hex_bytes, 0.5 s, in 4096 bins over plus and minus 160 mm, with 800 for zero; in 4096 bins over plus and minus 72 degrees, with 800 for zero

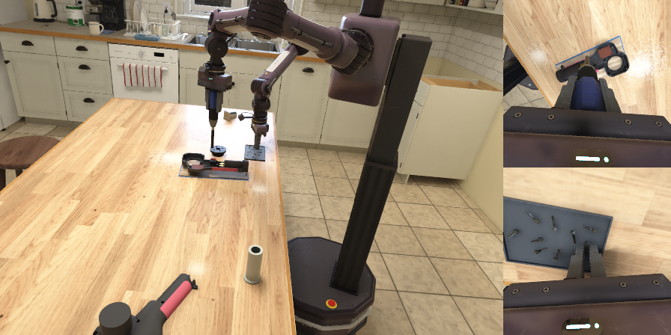R 89 710 1502, 0 100 0, -23 0 97, 8. L -96 424 1188, 0 100 0, -89 0 45, 32. Base. Camera 725, 4 48 87, 100 -9 0

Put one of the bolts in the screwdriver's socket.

805801800800800800FFF800800800800800800FFF800800800
